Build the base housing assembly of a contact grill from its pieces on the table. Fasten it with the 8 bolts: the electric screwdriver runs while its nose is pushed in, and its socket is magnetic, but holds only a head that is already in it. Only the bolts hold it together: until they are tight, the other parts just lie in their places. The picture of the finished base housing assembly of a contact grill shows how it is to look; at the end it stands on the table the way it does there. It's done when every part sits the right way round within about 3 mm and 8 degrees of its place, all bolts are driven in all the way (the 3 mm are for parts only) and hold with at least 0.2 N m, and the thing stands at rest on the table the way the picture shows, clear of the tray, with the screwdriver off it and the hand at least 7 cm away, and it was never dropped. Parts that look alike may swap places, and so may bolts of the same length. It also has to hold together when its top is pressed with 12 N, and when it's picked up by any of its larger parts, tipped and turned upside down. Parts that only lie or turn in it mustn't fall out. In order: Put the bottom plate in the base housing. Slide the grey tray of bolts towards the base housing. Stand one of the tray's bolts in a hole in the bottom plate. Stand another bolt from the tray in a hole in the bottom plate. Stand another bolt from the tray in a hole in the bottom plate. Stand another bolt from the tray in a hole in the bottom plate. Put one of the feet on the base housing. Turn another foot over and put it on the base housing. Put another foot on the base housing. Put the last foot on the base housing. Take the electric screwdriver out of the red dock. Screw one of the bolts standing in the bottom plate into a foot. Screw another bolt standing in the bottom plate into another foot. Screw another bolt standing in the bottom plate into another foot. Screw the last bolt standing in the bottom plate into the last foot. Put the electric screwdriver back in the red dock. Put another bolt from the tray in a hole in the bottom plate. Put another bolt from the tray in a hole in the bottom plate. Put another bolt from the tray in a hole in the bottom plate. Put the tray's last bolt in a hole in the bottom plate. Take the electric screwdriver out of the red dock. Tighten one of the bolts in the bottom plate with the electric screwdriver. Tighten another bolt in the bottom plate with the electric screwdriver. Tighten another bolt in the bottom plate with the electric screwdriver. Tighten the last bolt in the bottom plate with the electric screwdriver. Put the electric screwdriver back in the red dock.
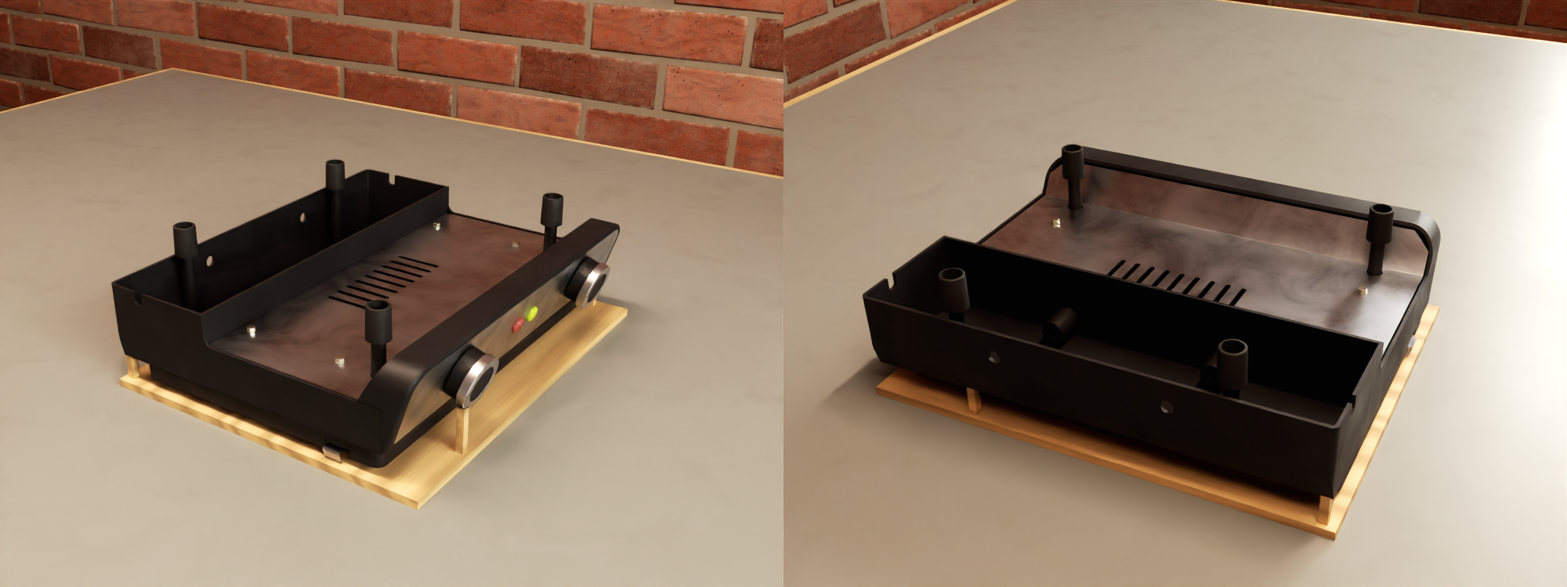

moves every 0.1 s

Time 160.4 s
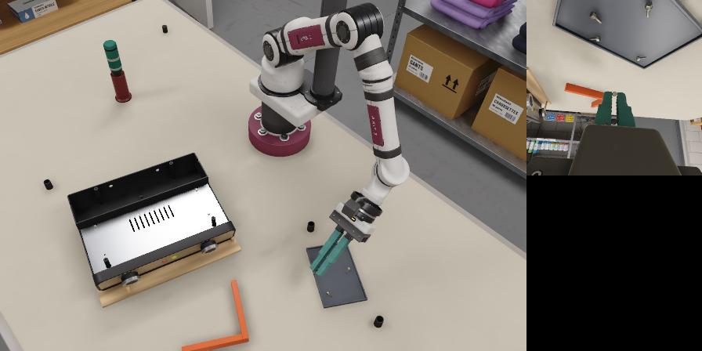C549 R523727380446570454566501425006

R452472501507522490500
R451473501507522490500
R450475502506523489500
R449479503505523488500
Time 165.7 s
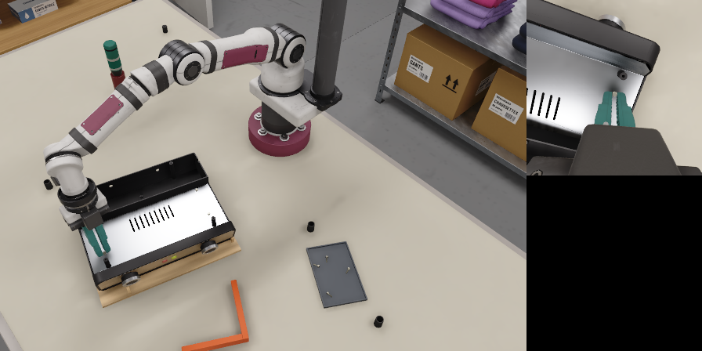C549 R415728390506599486425496434006

R500500499497500497500
R500501499494500495500
R500502500492500494500
R500502500490500492500
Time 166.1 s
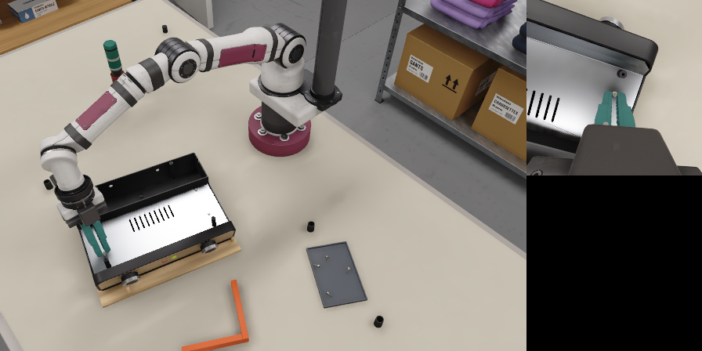C549 R414728390514597478425495434006

R500502500490500491500
R500501500493500494500
hold
R500500500499500500500
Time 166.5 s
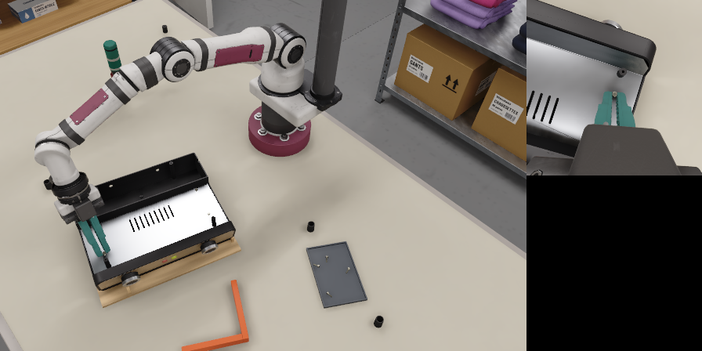C549 R414729391520593470424495435006

hold
hold
hold
hold
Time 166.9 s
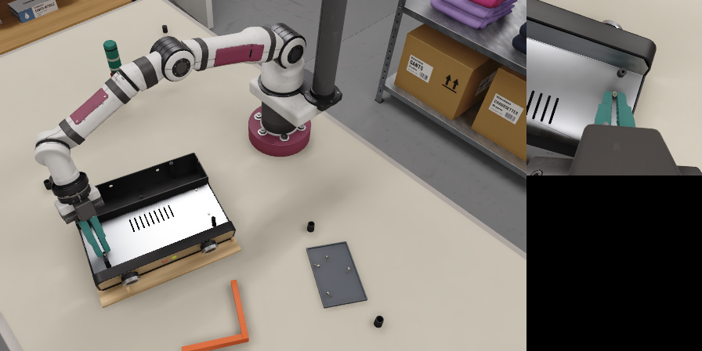C549 R414729391520593469424495435006

hold
hold
hold
hold
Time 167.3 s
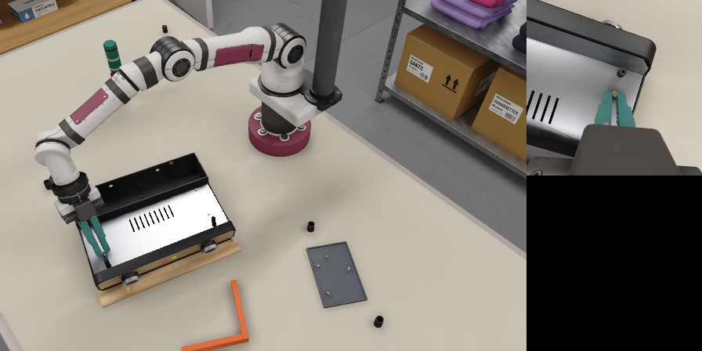C549 R414729391520593469424495435006

hold
hold
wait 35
R500500500500500500514
R500500500500500500506
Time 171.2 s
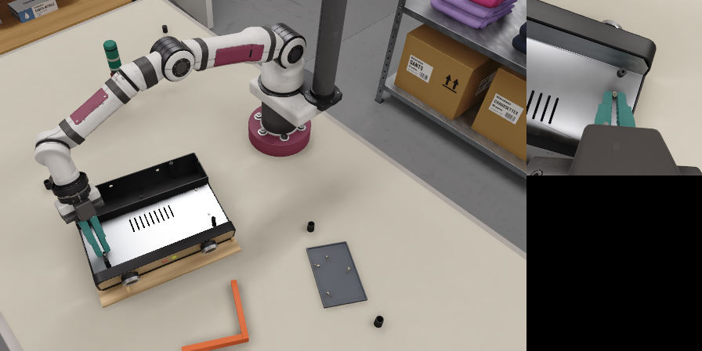C549 R414729391520593469424495435007

hold
hold
hold
R499495501501499501500
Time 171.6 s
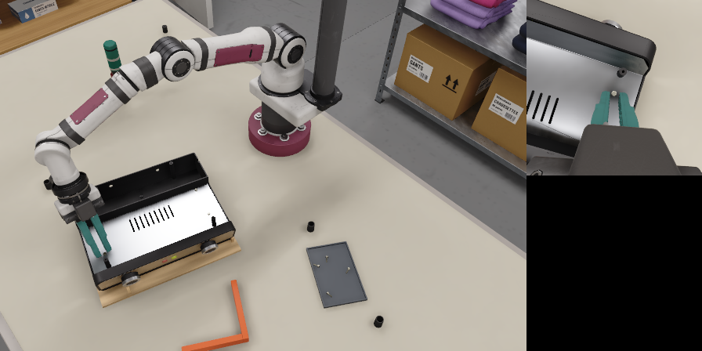C549 R414729391520593469424495435012

R497487504503499502500
R491480511506497504500
R483477520508496506500
R475478528510495508500
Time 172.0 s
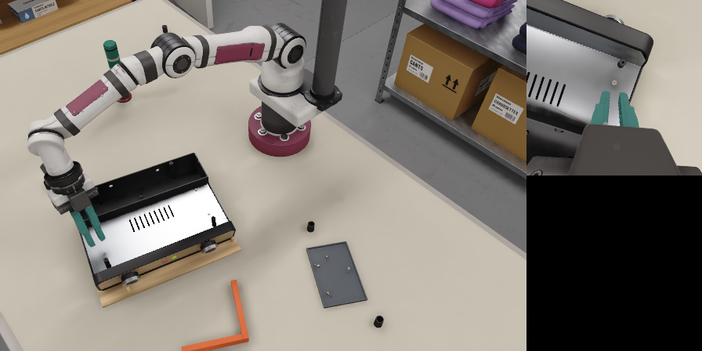C549 R410722395516596477427496432012

R469481534510495509518
R465485538511494509500
R463489540511494510500
R463494541511495510500
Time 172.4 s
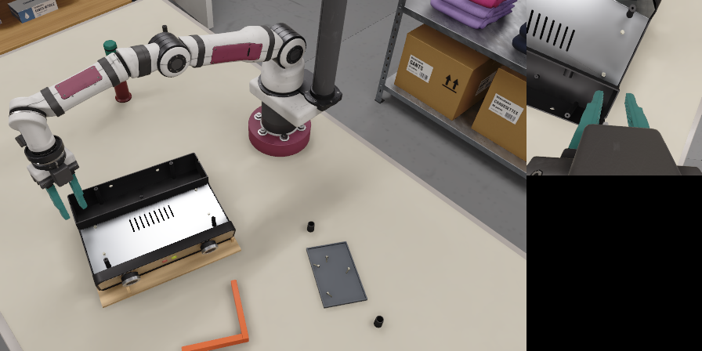C549 R397715409505599491433497426030

R463497542510495510500
R464503542510495510500
R466509542511494511500
R467516542511494512500
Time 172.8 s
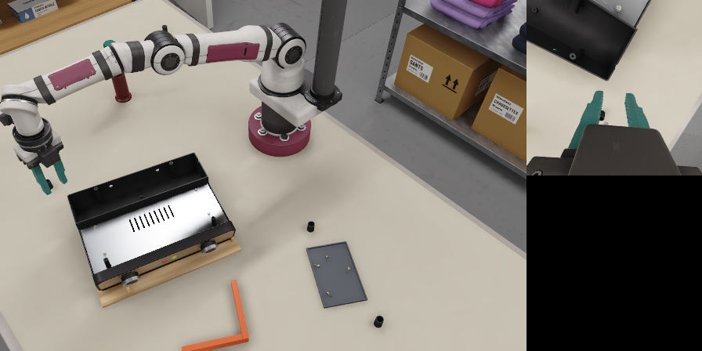C549 R383716426491599505439498421030

R469521540510494512500
R472525536509495511500
R475525531508495511500
R480524524506496509500
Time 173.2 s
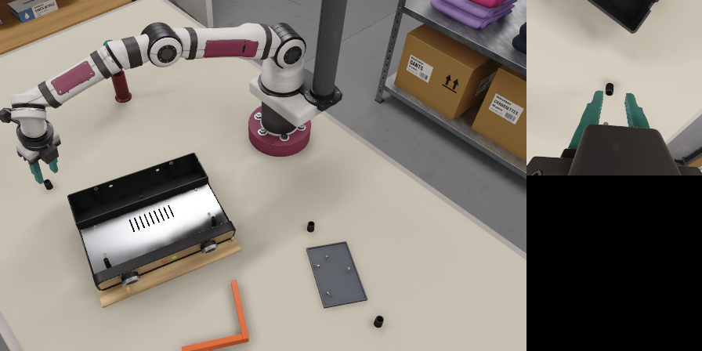C549 R372725440476596516446500416030

R485522517504497506500
R490520510
R494518506
R496513503
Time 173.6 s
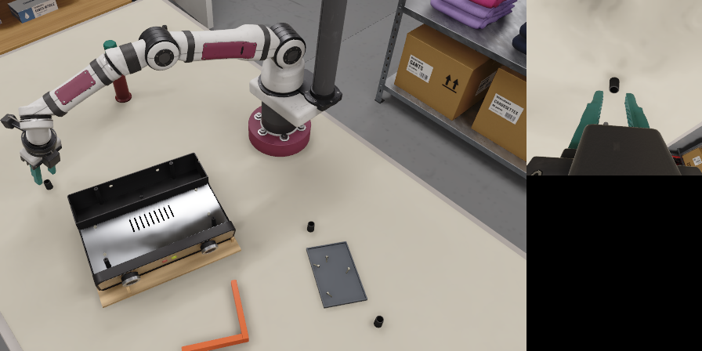C549 R367733445471594518448500415030

hold
hold
hold
hold
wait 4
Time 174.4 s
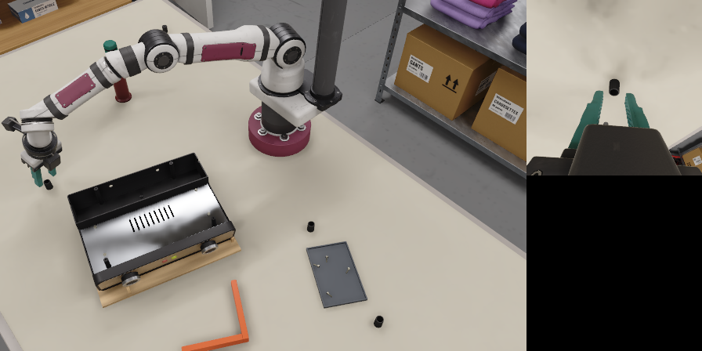C549 R367735446470594518448500415030

R500503500
R499508501
R499511501
R498511501
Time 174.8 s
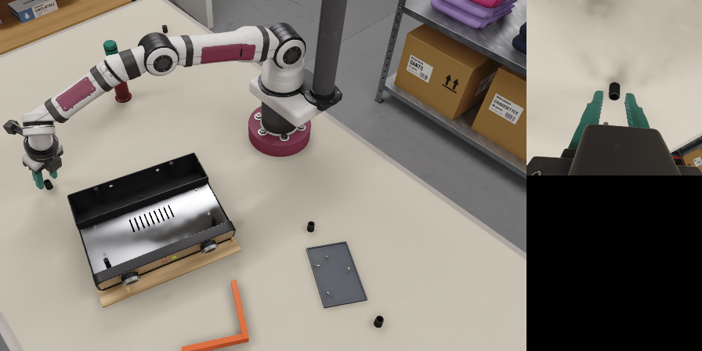C549 R366738446470594518448500415030

R498510501
R498508501
R499506501
hold
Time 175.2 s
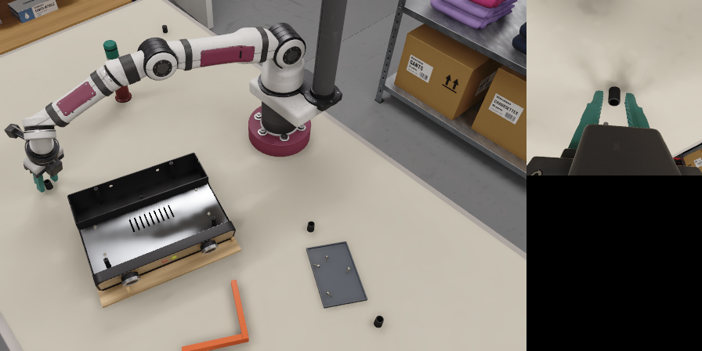C549 R366741447470594518448500415030

hold
R500500500500500500494
hold
hold
R500500500500500500494
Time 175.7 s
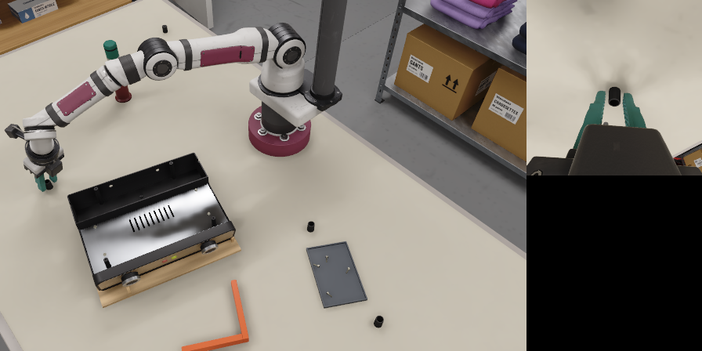C549 R366742447470594518448500415024

hold
R500500500500500500494
hold
hold
hold
R500500500500500500495
R500500500500500500504
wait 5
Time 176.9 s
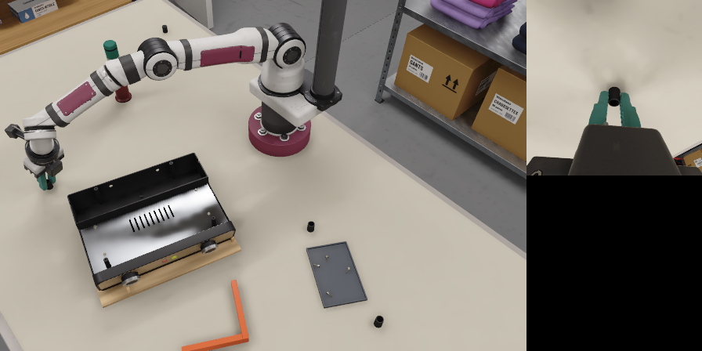C549 R366742447470594518448500415015

R501494500
R502485499
R509476496
R520471492
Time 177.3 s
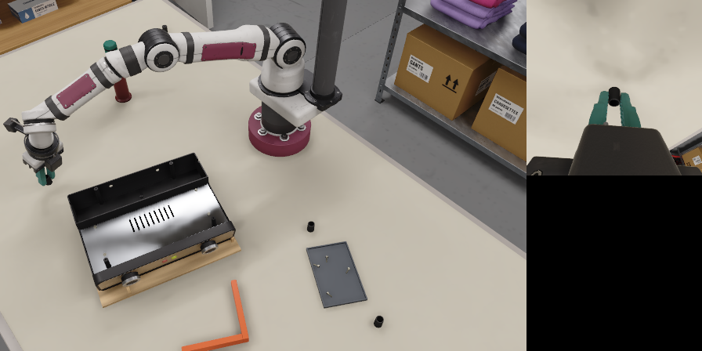C549 R368735445470594518448499415015

R531469487
R539471483
R544474481
R545475480
